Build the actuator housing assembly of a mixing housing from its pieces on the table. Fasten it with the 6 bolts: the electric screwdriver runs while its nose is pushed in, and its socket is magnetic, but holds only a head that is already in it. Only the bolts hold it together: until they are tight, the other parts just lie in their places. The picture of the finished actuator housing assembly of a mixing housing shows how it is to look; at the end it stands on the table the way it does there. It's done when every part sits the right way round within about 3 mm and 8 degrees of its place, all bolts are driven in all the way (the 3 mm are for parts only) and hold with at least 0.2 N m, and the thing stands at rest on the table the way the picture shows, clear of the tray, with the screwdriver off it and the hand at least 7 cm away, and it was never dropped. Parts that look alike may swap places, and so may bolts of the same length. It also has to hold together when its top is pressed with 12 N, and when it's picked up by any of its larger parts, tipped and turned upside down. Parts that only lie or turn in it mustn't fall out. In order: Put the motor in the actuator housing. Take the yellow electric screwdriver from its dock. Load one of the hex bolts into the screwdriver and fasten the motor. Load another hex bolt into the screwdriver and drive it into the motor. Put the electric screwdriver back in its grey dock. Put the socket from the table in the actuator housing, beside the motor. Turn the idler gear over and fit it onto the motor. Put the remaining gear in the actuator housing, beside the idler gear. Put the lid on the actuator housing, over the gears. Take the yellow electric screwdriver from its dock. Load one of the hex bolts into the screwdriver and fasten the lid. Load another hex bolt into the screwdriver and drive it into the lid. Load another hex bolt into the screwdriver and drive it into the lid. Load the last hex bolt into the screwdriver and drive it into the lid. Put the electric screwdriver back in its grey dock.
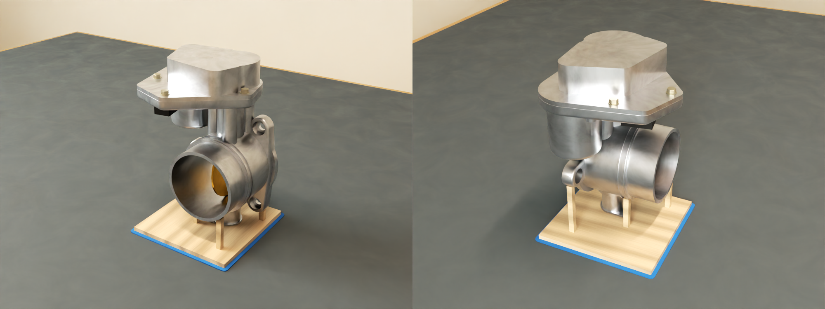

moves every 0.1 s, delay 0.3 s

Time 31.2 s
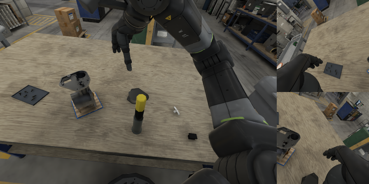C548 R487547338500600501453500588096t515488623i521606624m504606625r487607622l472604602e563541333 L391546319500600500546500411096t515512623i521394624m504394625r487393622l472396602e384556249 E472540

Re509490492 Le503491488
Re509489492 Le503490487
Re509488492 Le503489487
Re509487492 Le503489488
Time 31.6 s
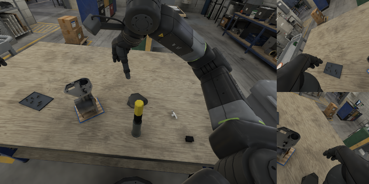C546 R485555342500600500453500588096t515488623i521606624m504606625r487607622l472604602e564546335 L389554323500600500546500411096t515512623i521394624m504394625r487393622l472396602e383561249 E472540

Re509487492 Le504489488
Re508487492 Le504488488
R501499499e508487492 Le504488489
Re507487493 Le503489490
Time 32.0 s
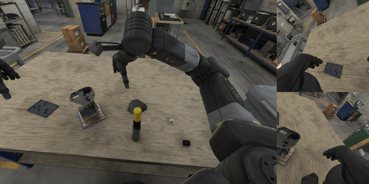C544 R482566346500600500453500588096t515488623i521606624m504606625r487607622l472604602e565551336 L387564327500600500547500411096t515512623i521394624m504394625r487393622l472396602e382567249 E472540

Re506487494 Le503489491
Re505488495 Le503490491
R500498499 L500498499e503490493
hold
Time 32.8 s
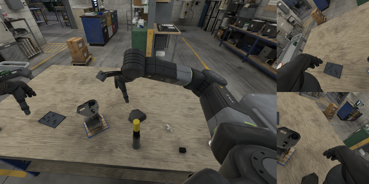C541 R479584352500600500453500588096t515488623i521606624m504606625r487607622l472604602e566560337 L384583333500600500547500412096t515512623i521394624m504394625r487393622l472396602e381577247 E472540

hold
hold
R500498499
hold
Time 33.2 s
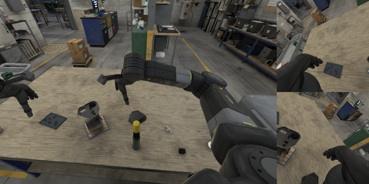C541 R479586352500600500453500588096t515488623i521606624m504606625r487607622l472604602e567561337 L383585333500600500547500412096t515512623i521394624m504394625r487393622l472396602e381578247 E472540

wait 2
E507503
E529511
E560522
E587532
E598536
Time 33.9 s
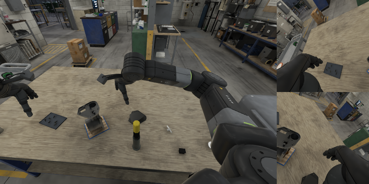C541 R480585352500600500453500588096t515488623i521606624m504606625r487607622l472604602e567561337 L384584334500600500546500411096t515512623i521394624m504394625r487393622l472396602e381578247 E472540

E585531
E555520
hold
hold
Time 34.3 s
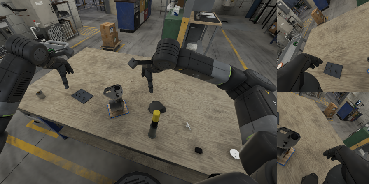C547 R516583354500600500481500598096t515488623i521606624m504606625r487607622l472604602e595558314 L419582364500600500519500402096t515512623i521394624m504394625r487393622l472396602e391576282 E489546

hold
hold
hold
hold
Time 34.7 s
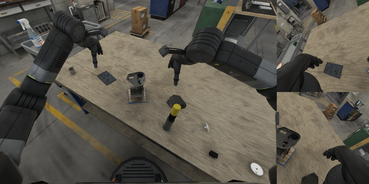C551 R539582349500600500500500600096t515488623i521606624m504606625r487607622l472604602e609557295 L445581378500600500500500400096t515512623i521394624m504394625r487393622l472396602e403574302 E500550

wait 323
B501504496
B504513488
B507524477
B511534467
B514543459
B517551452
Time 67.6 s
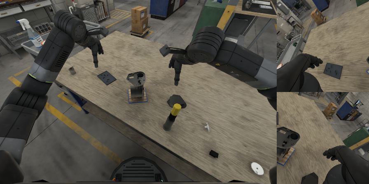C551 R539582350500600500500500600096t515488623i521606624m504606625r487607622l472604602e606557295 L445580378500600500500500400096t515512623i521394624m504394625r487393622l472396602e400574304 E500550

B519556446
B521561440
B522563437
B523566435
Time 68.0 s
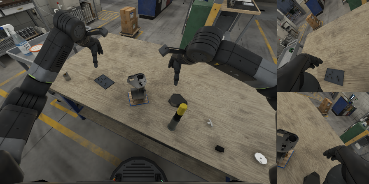C551 R539582350500600500500500600096t515488623i521606624m504606625r487607622l472604602e607557294 L445581378500600500500500400096t515512623i521394624m504394625r487393622l472396602e401574306 E500550

B523566436
B521563439
B520560442
B519554447
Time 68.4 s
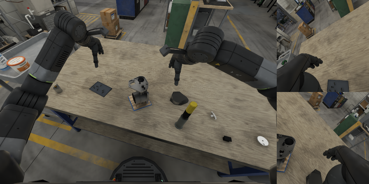C551 R539582350500600500500500600096t515488623i521606624m504606625r487607622l472604602e609557296 L446580378500600500499500400096t515512623i521394624m504394625r487393622l472396602e403574303 E500550

B516548454
B513540461
B510531470
B507521479
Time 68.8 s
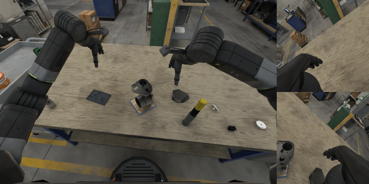C551 R539582349501600500500500600096t515488623i521606624m504606625r487607622l472604602e609557294 L446581378501600500500500400096t515512623i521394624m504394625r487393622l472396602e403574305 E500550

B503510490
hold
hold
hold
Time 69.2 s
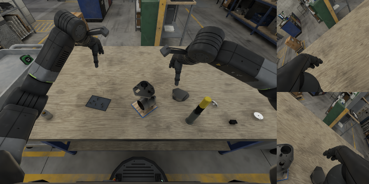C551 R540582349501600500500500600096t515488623i521606624m504606625r487607622l472604602e611557294 L447581378501600500500500400096t515512623i521394624m504394625r487393622l472396602e405574302 E500550

hold
hold
hold
hold
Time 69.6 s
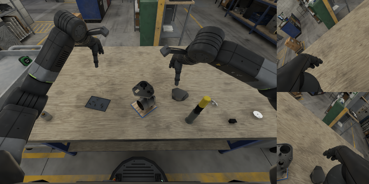C551 R539582349500600500500500600096t515488623i521606624m504606625r487607622l472604602e608557295 L446580378500600500499500400096t515512623i521394624m504394625r487393622l472396602e402574303 E500550

hold
hold
hold
hold
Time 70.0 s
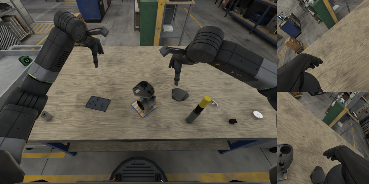C551 R539582349500600500500500600096t515488623i521606624m504606625r487607622l472604602e609557295 L446581378500600500500500400096t515512623i521394624m504394625r487393622l472396602e403574302 E500550

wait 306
Li501500500r500516501l500505502
Li502500500m501500500r500543492l502529507
Li502500500m502500500r502561465l506557491
Lr503546448l507557463
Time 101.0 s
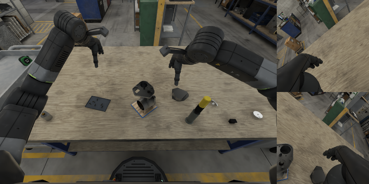C551 R539582349500600500500500600096t515488623i521606624m504606625r487607622l472604602e609557295 L446581378500600500500500400096t515512623i521394624m504394625r487398622l472397603e403574302 E500550

Ll504530455
Lr501503482l500506469
Ll500500491
Lr500499496l501500496
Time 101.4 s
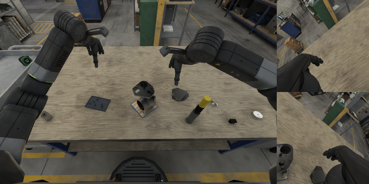C551 R539582349500600500500500600096t515488623i521606624m504606625r487607622l472604602e609557295 L446581378500600500500500400096t515512623i523394624m506394625r490460573l479462572e403574302 E500550

hold
Lr500500498
Lr500500499
hold
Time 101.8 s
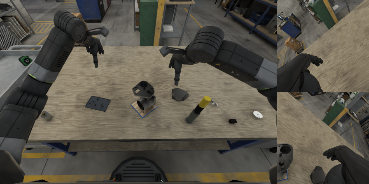C551 R539582349500600500500500600096t515488623i521606624m504606625r487607622l472604602e609557295 L446581378500600500500500400096t515512623i523394624m506394625r490460567l479461560e403574302 E500550

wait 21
Li500502501
R505499499 L496501497500497500500t500494501i500509501m500506500
R514499499 L489503493500492500500t500489501i500514501m500512500
R527498499 L480507488500485500500t500488501i501512500m500512500
R538498499 L473510484500478500500t500488500i501510500m500512500
R547498498 L467515480500473500500t500488500i500510500m500512500
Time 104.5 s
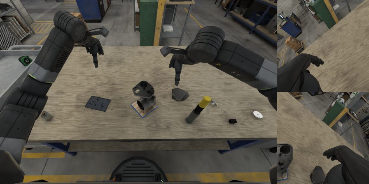C551 R540582349500600500500500600096t515488623i521606624m504606625r487607622l472604602e609557295 L445581377500600500502500400093t515508624i523402626m506398625r490460566l479461560e403574302 E500550

R552499497 L462517479500470500500t500489500i500504500m500511500
R552499498 L459520478500469500500t500495500i500504500m500505500
R549500499 L458521477500468501500t500499500i500501500m501500500
R539500500 L460521477500468501500t500492499i500506499m500504499r500500498l500499498
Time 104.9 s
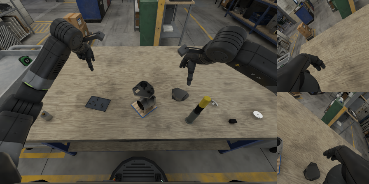C551 R555582349500600500500500600096t515488623i521606624m504606625r487607622l472604602e618556286 L434586372501600500531500405062t515493624i524416626m506414625r490460566l479461560e398578298 E500550

R530500500 L460519479499468500500t501482498i499510499m500509498r500500497l500500497e488506485
R518500500 L460519479499468500500t501477497i499512499m500512498r500500497l501500497e478490485
L460519478499469500500t500507501i500496501m500497501r500500502l500500502e468473484
L459519476500468501500r500500502l500500502e466465484
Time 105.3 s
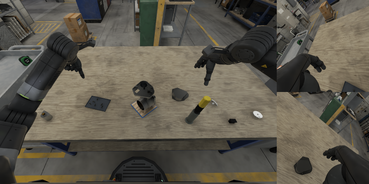C551 R574582350500600500500500600096t515488623i521606624m504606625r487607622l472604602e627554270 L416595362501600501572500430044t515481624i524423625m506422624r490460564l479461558e392584289 E500550

L459520476500468500500e471467485
L460520476500468500500r500500501e478472486
R500498499 L461520477500468500500e483477488
L460519478500468500500e487482489
